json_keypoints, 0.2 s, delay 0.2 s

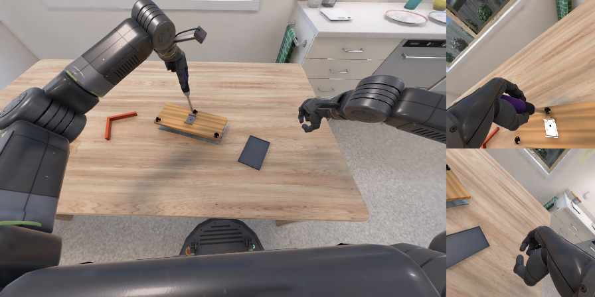R 433 -299 162, -1 0 -100, 100 0 -1, 1, tips 17 35 106, 18 59 107, 6 43 74, -10 40 66, -21 39 60. L 630 110 215, -5 -1 -100, -100 -1 5, 23, tips 15 -26 124, 23 -63 125, 6 -64 125, -10 -43 56, -22 -42 51. Base. Head -3 53. Camera 108 -6 557, 53 -3 -85, -6 -100 0
{"right": {"points": [434.0, -299.3, 282.1, 422.7, -299.2, 162.1, 444.0, -299.3, 162.0], "thumb": [17.5, 34.8, 106.2], "index": [18.3, 58.8, 107.5], "middle": [6.1, 43.3, 74.1], "ring": [-9.5, 40.3, 65.5], "little": [-21.4, 39.3, 59.7]}, "left": {"points": [636.9, 110.6, 335.1, 609.2, 109.8, 216.4, 651.7, 110.2, 214.1], "thumb": [14.7, -26.1, 124.2], "index": [23.1, -63.3, 125.2], "middle": [6.3, -64.1, 124.8], "ring": [-10.4, -43.0, 55.8], "little": [-22.0, -41.8, 50.8]}, "base": [0.0, 0.0, 0.000], "head": [-0.059, 0.922]}

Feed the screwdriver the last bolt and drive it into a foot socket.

{"right": {"points": [433.8, -299.5, 282.3, 422.5, -299.3, 162.4, 443.8, -299.4, 162.3], "thumb": [17.6, 34.9, 106.0], "index": [18.1, 59.0, 107.5], "middle": [6.1, 43.2, 73.5], "ring": [-9.5, 40.4, 65.1], "little": [-21.3, 39.3, 59.8]}, "left": {"points": [637.0, 109.8, 340.6, 616.7, 108.9, 221.5, 644.8, 109.2, 220.0], "thumb": [17.4, -51.2, 116.1], "index": [21.4, -50.8, 120.4], "middle": [6.3, -54.5, 121.0], "ring": [-10.3, -42.7, 55.6], "little": [-21.4, -41.3, 51.4]}}
